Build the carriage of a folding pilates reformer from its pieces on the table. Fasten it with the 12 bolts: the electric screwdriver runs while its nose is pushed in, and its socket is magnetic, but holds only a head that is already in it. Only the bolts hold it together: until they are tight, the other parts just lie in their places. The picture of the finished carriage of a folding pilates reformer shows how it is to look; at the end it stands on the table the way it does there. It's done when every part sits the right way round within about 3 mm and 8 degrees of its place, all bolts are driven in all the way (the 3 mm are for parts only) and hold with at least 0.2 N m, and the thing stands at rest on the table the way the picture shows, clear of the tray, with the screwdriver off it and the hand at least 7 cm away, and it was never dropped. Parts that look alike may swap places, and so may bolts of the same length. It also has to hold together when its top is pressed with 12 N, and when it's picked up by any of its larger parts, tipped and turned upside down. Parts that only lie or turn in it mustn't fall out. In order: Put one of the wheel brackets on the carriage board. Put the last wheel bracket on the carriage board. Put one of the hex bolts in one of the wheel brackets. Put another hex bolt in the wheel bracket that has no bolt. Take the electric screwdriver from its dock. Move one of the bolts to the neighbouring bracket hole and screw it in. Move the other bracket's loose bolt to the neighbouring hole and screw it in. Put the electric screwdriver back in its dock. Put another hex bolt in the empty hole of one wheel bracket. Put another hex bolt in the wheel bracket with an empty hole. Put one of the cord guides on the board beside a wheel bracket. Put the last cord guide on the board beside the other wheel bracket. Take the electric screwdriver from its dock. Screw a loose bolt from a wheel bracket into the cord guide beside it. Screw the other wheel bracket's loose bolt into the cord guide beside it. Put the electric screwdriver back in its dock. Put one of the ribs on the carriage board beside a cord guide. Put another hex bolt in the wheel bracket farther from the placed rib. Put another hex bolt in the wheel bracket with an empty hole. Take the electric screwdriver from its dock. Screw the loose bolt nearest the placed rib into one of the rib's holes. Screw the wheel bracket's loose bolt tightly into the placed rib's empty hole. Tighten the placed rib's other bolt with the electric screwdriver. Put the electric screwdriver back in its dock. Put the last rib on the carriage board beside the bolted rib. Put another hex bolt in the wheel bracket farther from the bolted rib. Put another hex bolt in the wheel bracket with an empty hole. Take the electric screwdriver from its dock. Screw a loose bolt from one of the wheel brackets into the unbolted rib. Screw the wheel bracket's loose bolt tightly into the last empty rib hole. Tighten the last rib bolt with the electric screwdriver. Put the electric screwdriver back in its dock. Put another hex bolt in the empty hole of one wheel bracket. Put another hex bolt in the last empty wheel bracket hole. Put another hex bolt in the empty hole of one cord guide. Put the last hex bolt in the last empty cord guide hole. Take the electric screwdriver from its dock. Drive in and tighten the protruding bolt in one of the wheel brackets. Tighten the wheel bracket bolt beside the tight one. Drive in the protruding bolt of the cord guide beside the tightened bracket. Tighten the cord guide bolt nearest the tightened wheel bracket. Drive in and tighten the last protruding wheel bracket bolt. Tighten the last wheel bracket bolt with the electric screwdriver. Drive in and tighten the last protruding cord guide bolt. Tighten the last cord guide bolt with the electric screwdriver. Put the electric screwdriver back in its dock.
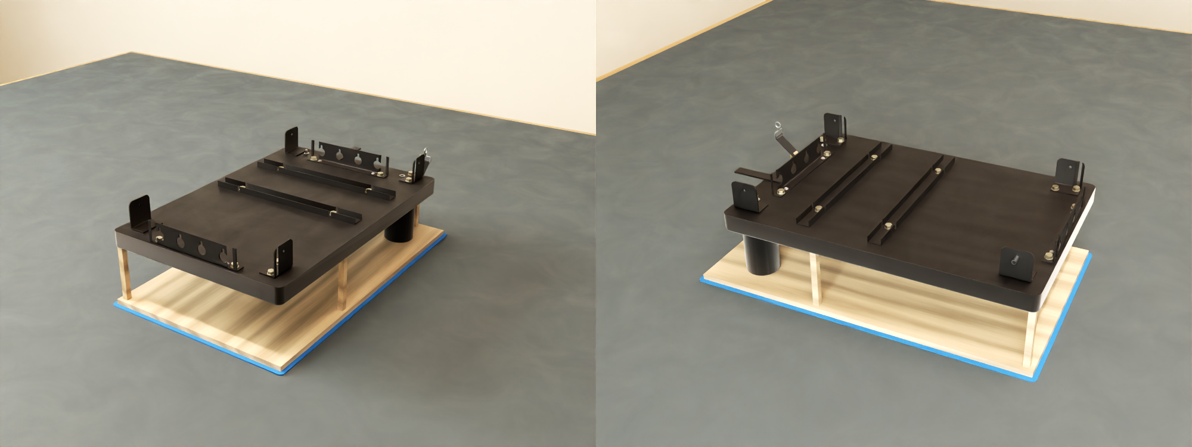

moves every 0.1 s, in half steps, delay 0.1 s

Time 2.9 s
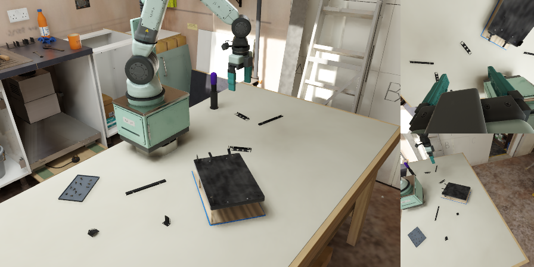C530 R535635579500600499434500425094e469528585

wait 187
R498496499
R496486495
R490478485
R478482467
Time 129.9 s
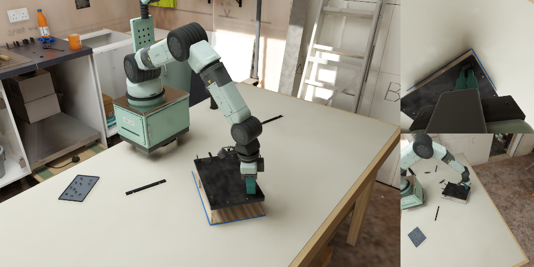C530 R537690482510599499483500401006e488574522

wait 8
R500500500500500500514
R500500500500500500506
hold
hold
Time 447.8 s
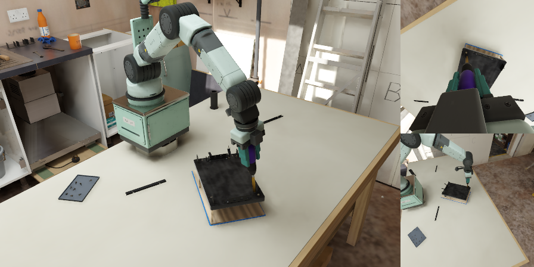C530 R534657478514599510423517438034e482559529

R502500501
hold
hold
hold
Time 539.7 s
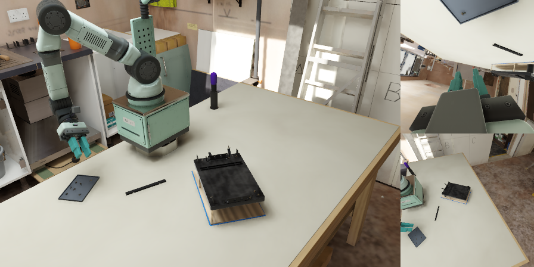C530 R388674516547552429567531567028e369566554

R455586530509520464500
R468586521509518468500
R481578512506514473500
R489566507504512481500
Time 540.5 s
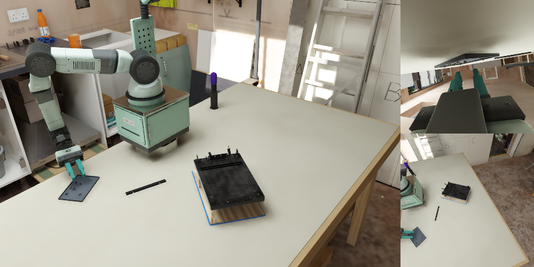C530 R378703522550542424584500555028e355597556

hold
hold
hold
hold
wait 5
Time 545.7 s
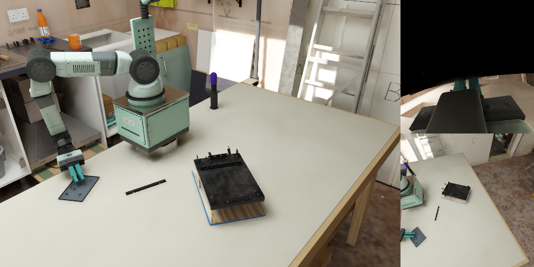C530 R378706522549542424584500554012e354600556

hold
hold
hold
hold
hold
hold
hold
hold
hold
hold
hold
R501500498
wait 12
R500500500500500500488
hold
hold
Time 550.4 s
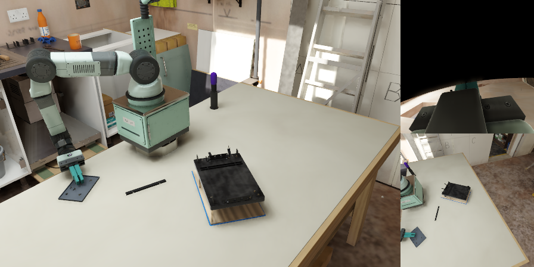C530 R378706521549542424584500554006e354600556

R503466499500498504500
R504444484498494512500
R507432463494488522500
R518430441494482531500
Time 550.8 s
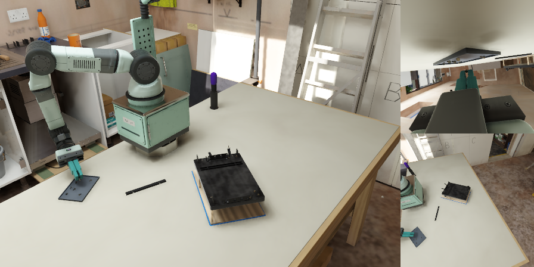C530 R379696518549545425581508558006e358588554

R529438425493480537500
R540450417492476539500
R551460414491472543500
R560468419489470547500
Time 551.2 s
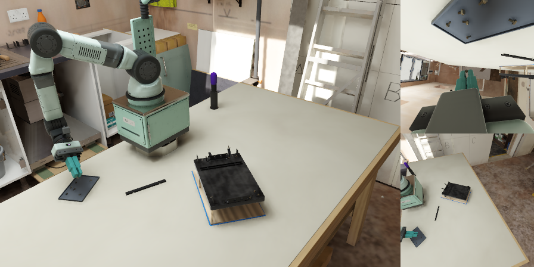C530 R389684499546556431560537571006e371571543

R568472426491468548500
R576474431491464548500
R584474433492458551500
R586476441491454552500
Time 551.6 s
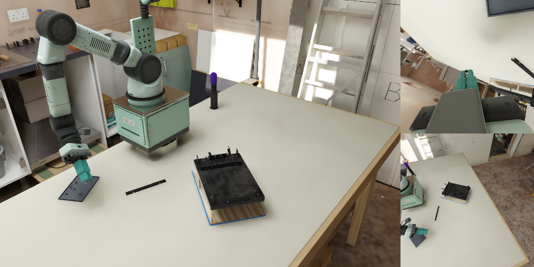C530 R405678485542567439522558579006e388560534

R591476449493452553500
R596478456494448552500
R600478462494444552500
R602480471493442549500e595464492
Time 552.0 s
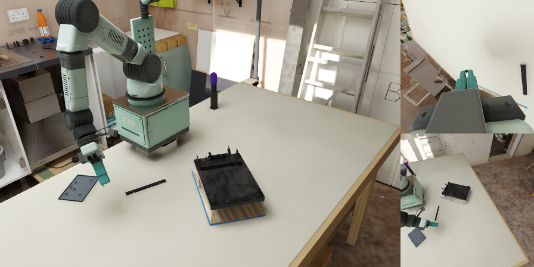C530 R426674476536579450469561573006e410550529

R603482481495440545500
R608484488496436544500
R605486493497436542500
R605488502498434540500
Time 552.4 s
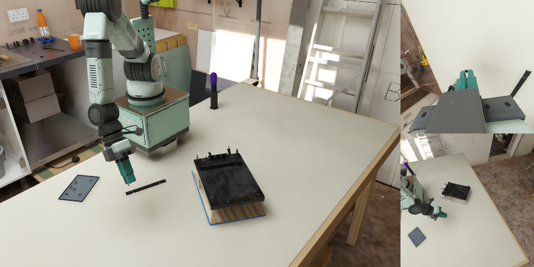C530 R448671474530588463424546546006e428545529

R601488509500436537500
R601488516500434532500
R604488520501432531500
R603490529502430529500
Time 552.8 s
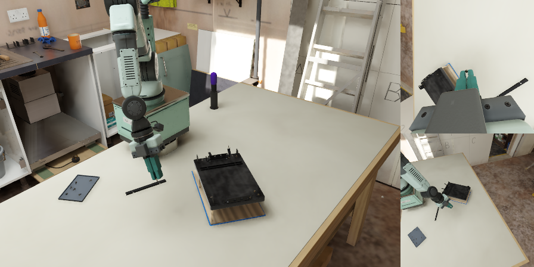C530 R469668478524594475403525502006e447542532

R602490540503430527500
R601492548504430525500
R599494552503430523500
R595498559505432519500
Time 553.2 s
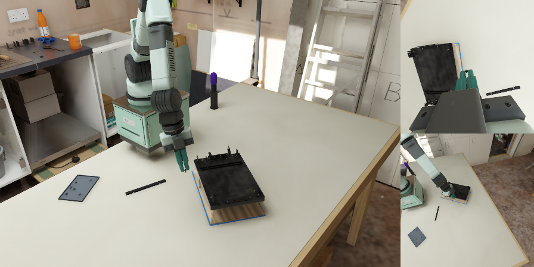C530 R490666488516598487411509454006e468542540

R590500565505434515500
R583502573505438512500
R582502579506438510500e545502537
R574506584505442507500
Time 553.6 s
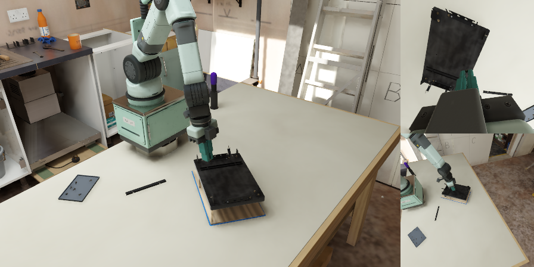C530 R507667504511599497440504420006e479542548

R568514587502448504500
R559522591501452503500
R548528589499456502500
R535536580498462499500
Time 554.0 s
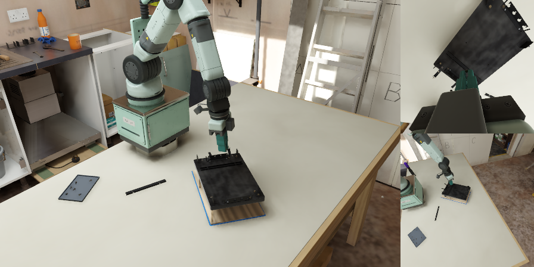C530 R517671520509600500467503406006e485543554

R523542561498472499500
R512542539498482499500
R506538522498488499500
R502526508500494500500
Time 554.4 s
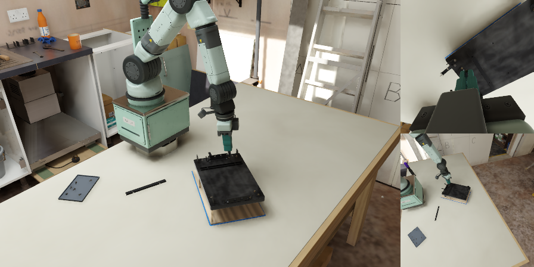C530 R521679530509600500482502402006e490547553

R501512503500496500500
hold
hold
hold
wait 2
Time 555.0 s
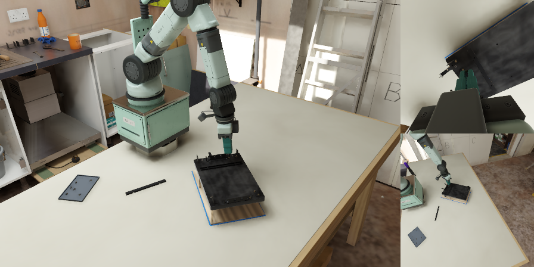C530 R521681530509600500484502401006e490548552

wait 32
R501502505
R504502516
R506502529
R509502540
R509510540
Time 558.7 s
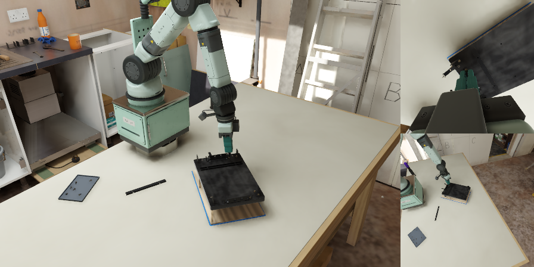C530 R522681534509600500484502401006e492547555

R510524531
R508532518
R505530507
R504522500
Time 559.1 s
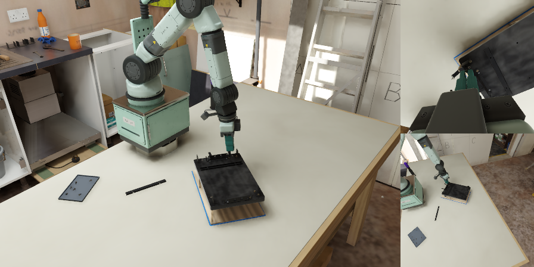C530 R523686540509600500484502401006e496551554

R503514499
hold
R500504500
hold
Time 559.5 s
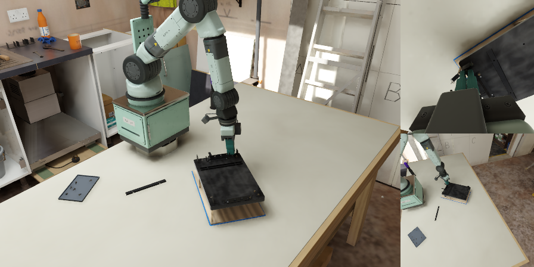C530 R524689540510600501484502401006e497553553

R500504500
hold
hold
hold
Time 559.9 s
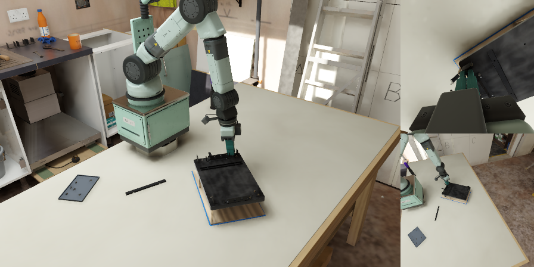C530 R524689540510600500484502401006e497553552

hold
hold
Re497500494
hold
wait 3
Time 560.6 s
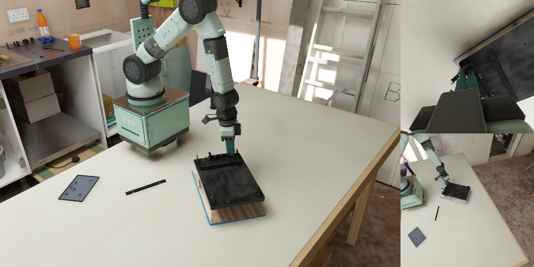C530 R524689540510600500484502401006e496553552

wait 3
R500502500
R500504500
R500504500
R500504500
R500504500
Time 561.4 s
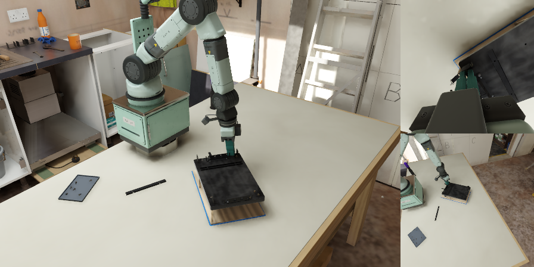C530 R524690540510600500484502401006e497554551

hold
hold
hold
hold
hold
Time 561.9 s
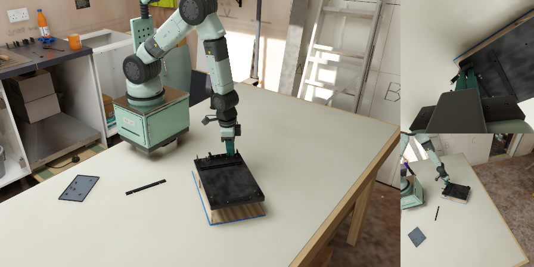C530 R524690540510600501484502401006e497554551

hold
hold
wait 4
R500502500500500500514
R500502500500500500506
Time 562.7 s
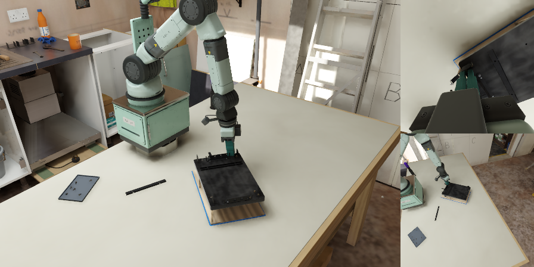C530 R524690540510600501484502401006e497554551

hold
hold
R500500500
R500498500
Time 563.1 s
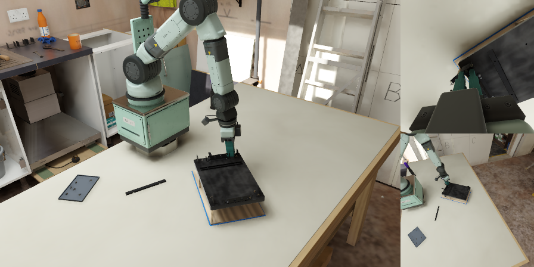C530 R524690540510600500484502401012e497554551

R500494500
R500488500
R498482499
R497478501
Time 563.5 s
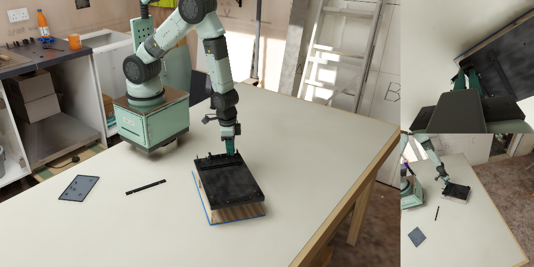C530 R524688540510600501484502401012e496552552

R497476501500500500518
R497480501
R497484501
hold
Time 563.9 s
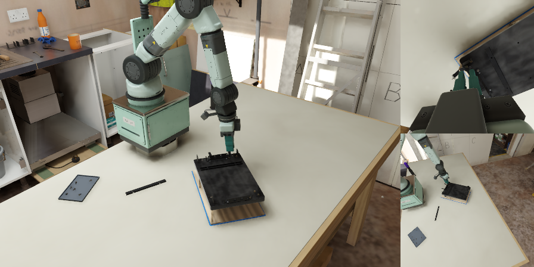C530 R523684540510600501484502401026e493549554

R500498500
hold
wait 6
Re493500489
hold
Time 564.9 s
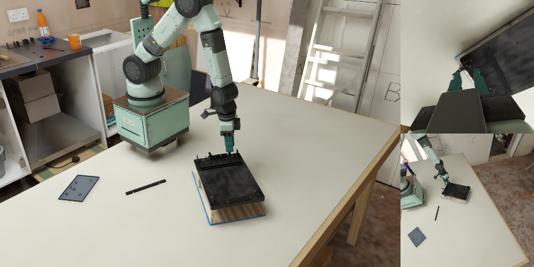C530 R523684540509600501484502401030e493549554

hold
hold
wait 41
R493486505500498500500
R480464514500492500500
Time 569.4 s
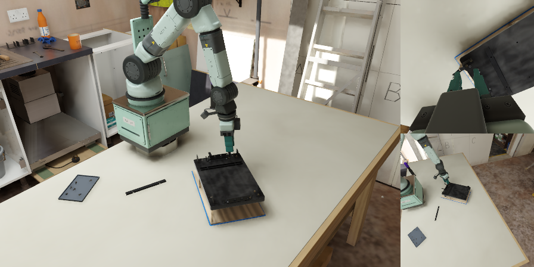C530 R523683541509600501484502401030e492548554

R468442523503486499500
R459430532504482500500
R456424541505478499500
R456420553509474496500
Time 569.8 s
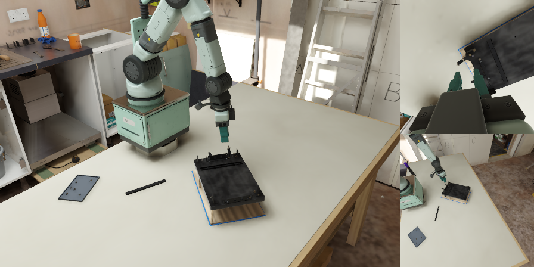C530 R515669547510599504496504400030e478537559

R459420564514470496500
R466426572516468496532
R476434583517466494500
R488444585516466493500
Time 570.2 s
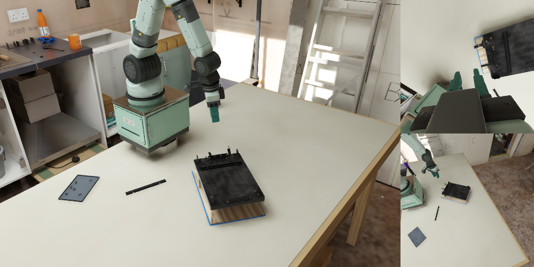C530 R508655559511598514516512402030e460527569

R504452590517466491500
R516460590516466488500
R526464588516466488500
R534466586514466487500
